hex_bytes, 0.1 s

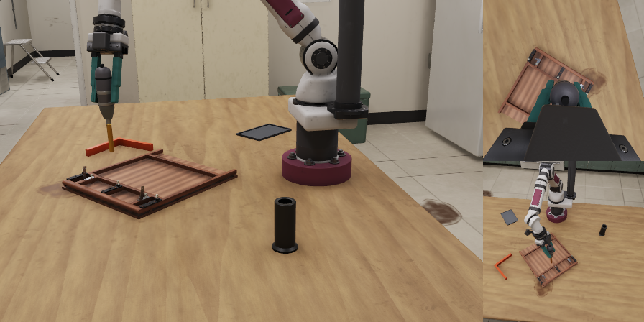R -306 270 1229, -7 94 -33, -97 1 25, 35. Camera 1254, -1 33 95, 100 2 0

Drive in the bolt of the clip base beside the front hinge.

79E9068297BD7F88B0FE2
